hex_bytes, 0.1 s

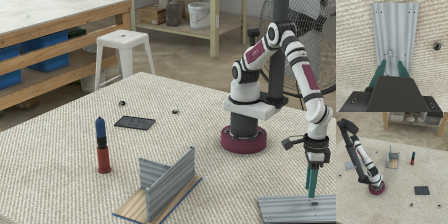R 389 817 1241, -2 100 1, -10 1 -100, 34. Camera 887, -1 41 91, 100 3 0

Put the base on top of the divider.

8467EC80C7F78097BF933
